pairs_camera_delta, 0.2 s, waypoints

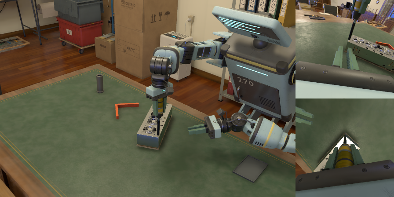R 50 53 1383, 0 89 46, -78 29 -56, 32. L 190 141 1417, -98 17 1, -7 -48 88, 12. Base. Camera 918, 2 -88 -48

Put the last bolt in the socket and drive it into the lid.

R: position x=+0 y=+1 z=+0 rotation rx=-0.1 ry=-0.1 rz=+0.0 grip=-32 | L: position x=+0 y=+0 z=+0 | base forward=+0 left=+0 turn_left=+0.0
